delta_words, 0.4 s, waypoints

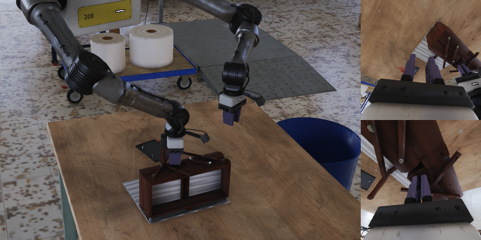R 4 997 1614, 1 100 0, 3 0 -100, 6. L 197 896 1725, 0 100 0, -62 0 -78, 26. Base. Camera 1174, 1 46 89, 100 -2 0

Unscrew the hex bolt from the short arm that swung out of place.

R cw 47 open 15 L right 0 B500500500
